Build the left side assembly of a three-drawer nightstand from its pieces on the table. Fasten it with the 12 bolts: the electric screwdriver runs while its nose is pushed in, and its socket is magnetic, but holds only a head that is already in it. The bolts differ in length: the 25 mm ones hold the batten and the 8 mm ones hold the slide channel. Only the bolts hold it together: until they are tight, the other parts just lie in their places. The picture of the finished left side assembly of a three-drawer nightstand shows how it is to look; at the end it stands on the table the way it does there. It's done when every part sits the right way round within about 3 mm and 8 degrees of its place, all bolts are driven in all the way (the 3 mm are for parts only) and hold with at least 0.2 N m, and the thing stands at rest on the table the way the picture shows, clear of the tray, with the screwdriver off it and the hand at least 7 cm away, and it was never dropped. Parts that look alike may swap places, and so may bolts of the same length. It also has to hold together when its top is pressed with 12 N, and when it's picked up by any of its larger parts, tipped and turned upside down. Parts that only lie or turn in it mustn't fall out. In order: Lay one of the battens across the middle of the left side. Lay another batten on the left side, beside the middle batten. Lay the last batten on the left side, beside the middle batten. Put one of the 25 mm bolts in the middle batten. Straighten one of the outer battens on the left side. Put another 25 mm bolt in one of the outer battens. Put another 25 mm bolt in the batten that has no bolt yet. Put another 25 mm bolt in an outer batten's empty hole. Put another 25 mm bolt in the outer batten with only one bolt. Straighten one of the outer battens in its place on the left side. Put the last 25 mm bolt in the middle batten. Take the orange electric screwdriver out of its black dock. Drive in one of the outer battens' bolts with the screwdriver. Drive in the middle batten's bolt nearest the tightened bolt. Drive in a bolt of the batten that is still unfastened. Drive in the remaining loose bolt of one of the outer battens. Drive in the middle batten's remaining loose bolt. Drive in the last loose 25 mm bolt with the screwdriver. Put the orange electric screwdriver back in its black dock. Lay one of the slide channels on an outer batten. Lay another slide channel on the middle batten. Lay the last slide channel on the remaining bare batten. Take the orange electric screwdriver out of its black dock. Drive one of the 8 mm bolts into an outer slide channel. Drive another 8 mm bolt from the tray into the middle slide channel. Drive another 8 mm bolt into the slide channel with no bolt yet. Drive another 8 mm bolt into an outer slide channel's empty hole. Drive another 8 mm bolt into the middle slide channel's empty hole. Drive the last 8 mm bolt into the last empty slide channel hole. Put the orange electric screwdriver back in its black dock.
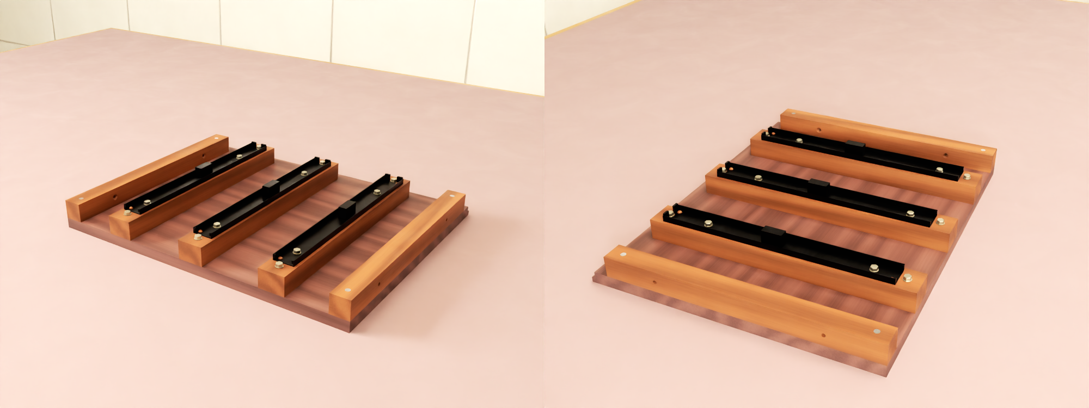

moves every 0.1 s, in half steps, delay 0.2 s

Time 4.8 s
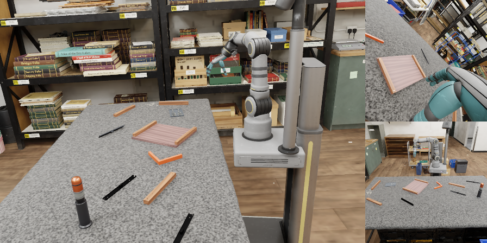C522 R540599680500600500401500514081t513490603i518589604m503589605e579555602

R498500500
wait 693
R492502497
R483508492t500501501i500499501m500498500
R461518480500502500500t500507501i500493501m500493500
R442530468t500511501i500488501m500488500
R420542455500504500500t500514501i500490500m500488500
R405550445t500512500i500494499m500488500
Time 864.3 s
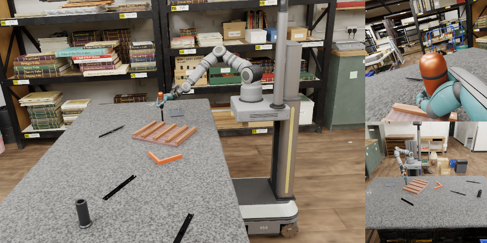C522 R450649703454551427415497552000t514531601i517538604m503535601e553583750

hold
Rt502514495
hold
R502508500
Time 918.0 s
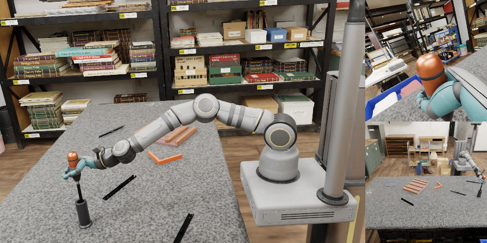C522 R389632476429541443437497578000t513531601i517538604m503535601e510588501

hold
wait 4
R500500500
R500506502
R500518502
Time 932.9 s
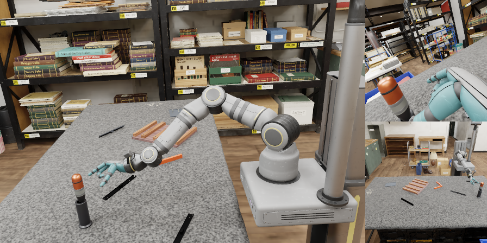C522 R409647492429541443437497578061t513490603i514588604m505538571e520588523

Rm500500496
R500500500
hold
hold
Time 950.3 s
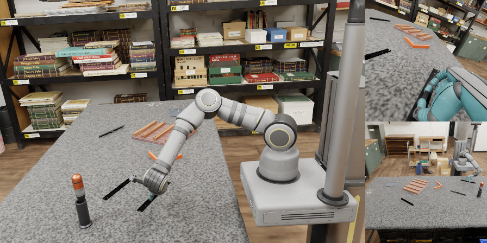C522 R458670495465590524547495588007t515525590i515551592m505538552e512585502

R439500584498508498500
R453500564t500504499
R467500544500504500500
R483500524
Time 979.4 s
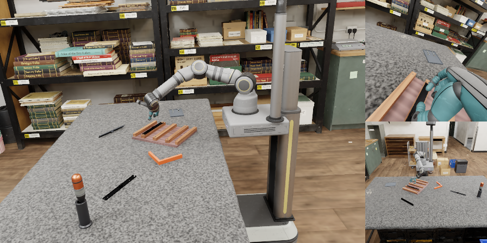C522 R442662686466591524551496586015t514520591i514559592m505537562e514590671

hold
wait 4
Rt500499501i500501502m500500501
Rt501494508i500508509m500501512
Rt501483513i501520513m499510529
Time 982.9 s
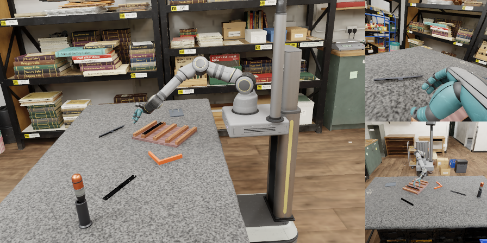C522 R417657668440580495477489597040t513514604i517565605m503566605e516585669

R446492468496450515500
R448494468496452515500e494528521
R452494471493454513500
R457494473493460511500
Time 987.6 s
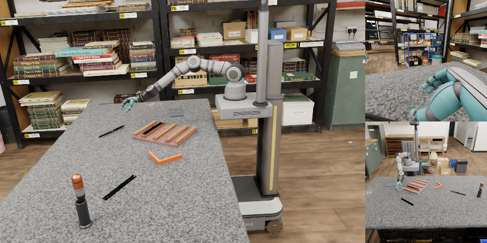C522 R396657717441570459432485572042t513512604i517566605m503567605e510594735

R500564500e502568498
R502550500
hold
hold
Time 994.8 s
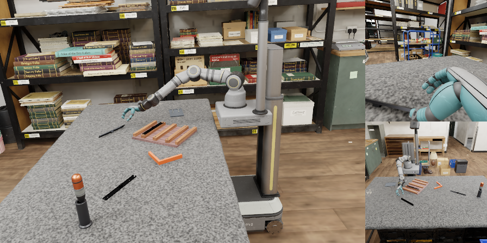C522 R395671717441569458432485572042t513512604i517566605m503567605e509609734

R474538481
R482538488
R491534495
R496528500
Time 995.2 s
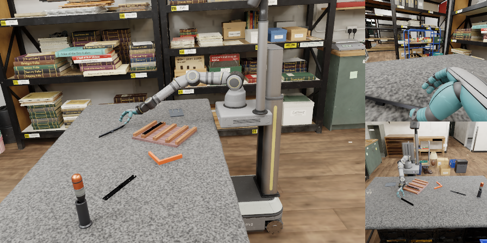C522 R391676715441570458432485572042t513512604i517566605m503567605e507616728

R500522500
R500514500
R500510500
hold
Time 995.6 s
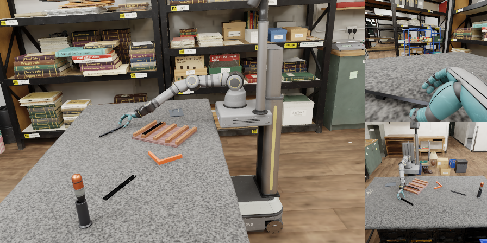C522 R390681714441570458432485572042t513512604i517566605m503567605e507622725

hold
hold
hold
hold
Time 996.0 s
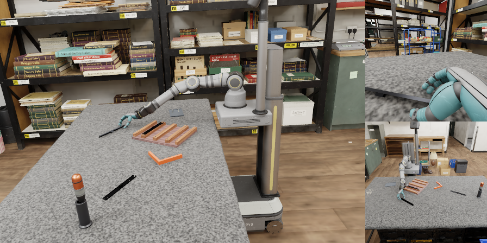C522 R390682714441569458432485572042t513512604i517566605m503567605e507623725

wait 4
Rt500502500i500499500m500499500
Rt500505500i500495500m500495500
hold
Rt500504500i500496500m500495500
Rt500504500i500496500m500496500
Rt500504500i500496500m500496500
Rt500504500i500496500m500496500
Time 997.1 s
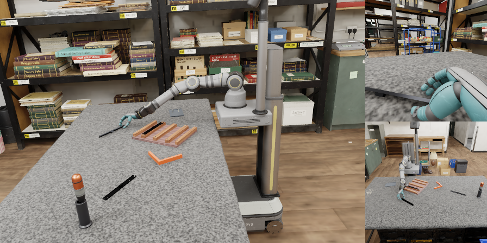C522 R390683714441569459432485572033t513517604i517561605m503562605e507623725

Rt500504500i500496500m500496500
Rt500504500i500496500m500496500
Rt500504500i500496500m500496500
Rt499504500i500496500m500495500
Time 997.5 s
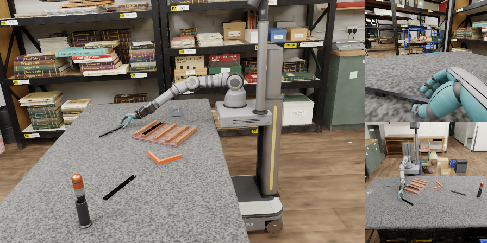C522 R390683714441569459432485572023t513521604i517557605m503557605e507623725

Rt499504500i500496500m500495500
Rt500504500i500496500m500500501
Rt500504500i500496500m500501500
Rt500505500i500495500
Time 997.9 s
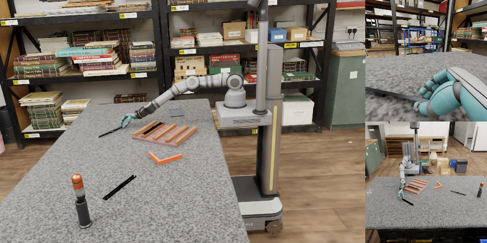C522 R390682714441569459432485572014t513526604i517552605m503552605e507623725

Rt500505500i500495500
Rt500505500i500495500
Rt500501500i500497500m500499500
Rt501504498i500497498m500498499
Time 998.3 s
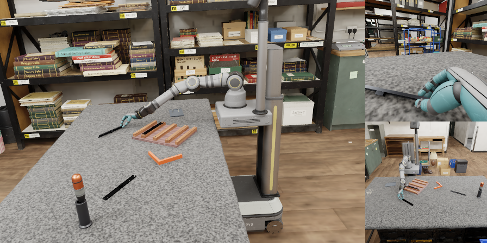C522 R390682714441569459432485572007t513530605i517547605m503553605e507623725

hold
Rt501506499i500497499m500497500
Rt500503500m500498500
Ri500497500
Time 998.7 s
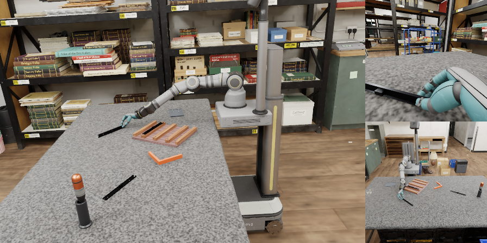C522 R390683714441569459432485572003t513533604i517544605m503551605e507623725

Ri500496499
Rt500503499m500499500
hold
hold
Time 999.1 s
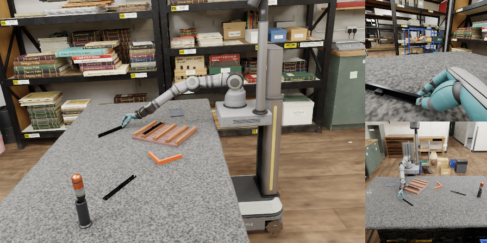C522 R390683714441569459432485572001t513533604i518544606m503550605e507623725

hold
hold
hold
hold
hold
hold
Rt501503499
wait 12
Ri499496498
hold
hold
R502498504i500497499
R505498505
R509498511
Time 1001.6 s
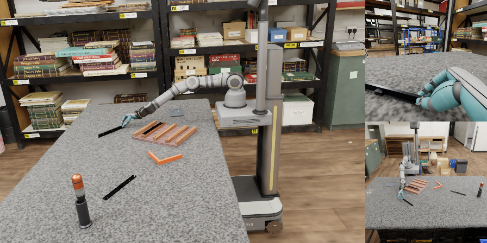C522 R390683714441569459432485572001t513533604i517544605m503549605e507623725

R514498515
R521498522
R528500529
R534500536
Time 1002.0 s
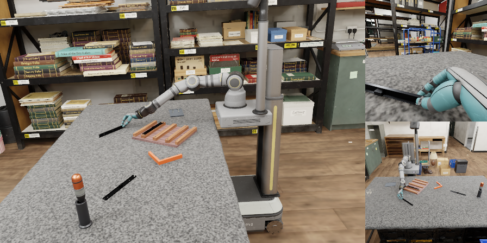C522 R391683715441570459432485572001t513533604i518544605m503549605e507622727

R541500544
R546500549498500500500
R550500551
R552498552
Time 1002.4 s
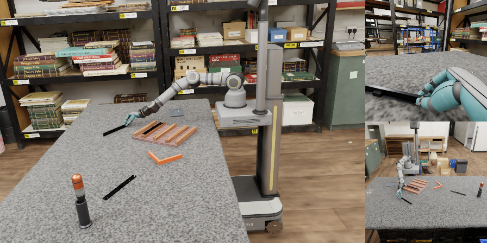C522 R396683720441570459432485572000t513533604i518544605m503549605e509618735

R554498552
R555498554
R557498554
R557500554
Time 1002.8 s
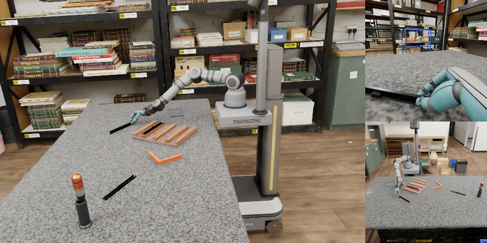C522 R404683728441569458432485572000t513533604i518544605m503549605e513613746

R557498554
R557500554
R558500552
R558500552
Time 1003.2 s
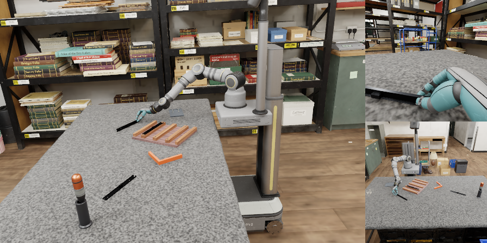C522 R412683737441569459432485572000t513533604i518544605m503549605e520610755

R558498550e552492550
R560500549
R562500549
R562500549
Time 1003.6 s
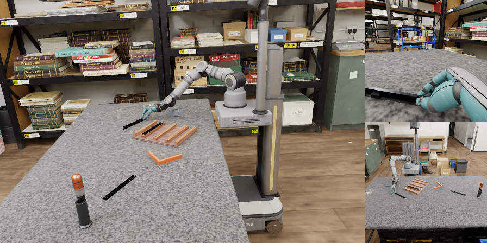C522 R422683745441569458432485572000t513533604i518544605m503549605e527608763

R562500549
R562500549
R560500547
R560500545
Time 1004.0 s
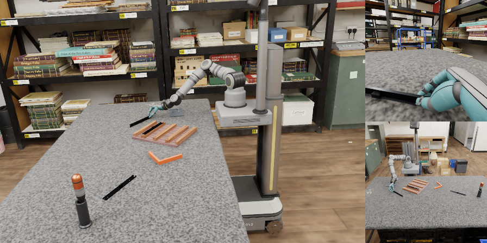C522 R431683753441569458432485572000t513533604i518544605m503549605e536607770

R557498544
R551498538
R540496534
R529498523
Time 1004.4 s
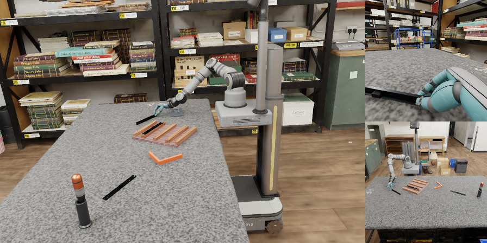C522 R441683760441569458432485572000t513533604i518544605m503549605e546606775

R518498514
R511500509t500503499
hold
hold
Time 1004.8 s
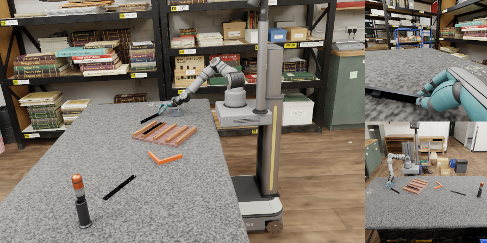C522 R446682764441569458432486572000t513534604i518543605m503549605e552606777

hold
hold
R498498500
hold
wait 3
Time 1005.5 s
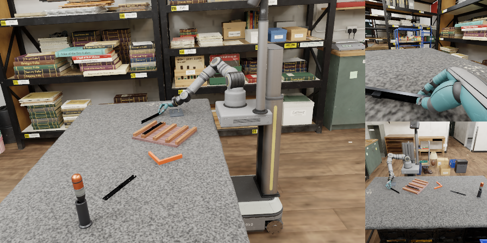C522 R447682765441569458432486572000t513534604i518543605m503549605e552606777

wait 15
Ri500497499
hold
hold
hold
hold
hold
hold
Rt501501500i500498500
Rt500501500i500499500
Rt500499500i500501500m500501500
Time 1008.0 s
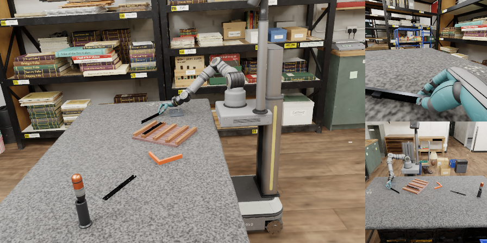C522 R447682765441569458432486572000t513534604i518543605m503549605e552606777

Rt500498500i500502500m500502500
Rt500498500i500503500m500503500
Rt500497500i500503500m500504500
Rt500492500i500510500m500508500
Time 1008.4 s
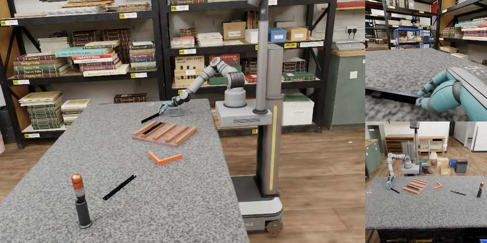C522 R447682765441569458432486572003t513532604i518545605m503550605e552606777

Rt500487500i500515500m500513500
Rt500483500i500517500m500514500
Ri500513500
Rm500503500
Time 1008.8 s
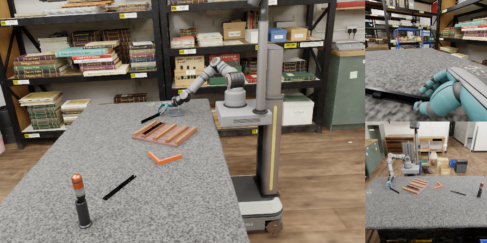C522 R447682765441569458432486572024t512522604i518557605m503561605e552606777

hold
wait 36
R500498500
R500490500
R500476500
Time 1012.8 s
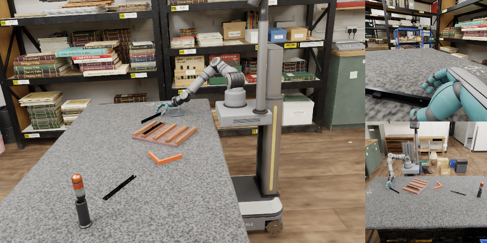C522 R447682765441569458432486572042t512512604i518567605m503566605e552606777

R498458500
R498440500
R498428500
R500424498
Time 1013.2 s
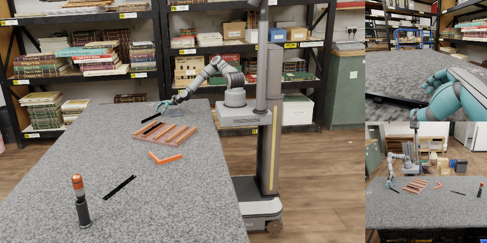C522 R447678765441569458432485572042t512512604i518567605m503566605e553604777

R500430498
R500446498
R500466498
R500482500
